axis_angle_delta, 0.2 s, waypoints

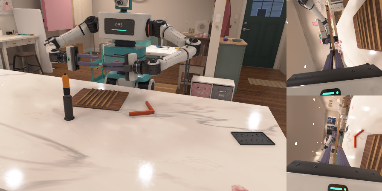R 440 -8 236, 0 100 0, 0 0 -100, 26. L 484 70 227, -5 -100 -8, 4 8 -100, 9. Base. Camera 1454 561 495, -89 -26 -37, -30 95 4

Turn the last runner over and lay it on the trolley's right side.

right position: 0.0 0.0 0.0; rotation: -0.94 0.18 -0.28 0.1
left position: -0.3 -2.1 0.8; rotation: -0.78 0.42 0.47 5.7; gripper: 0.0
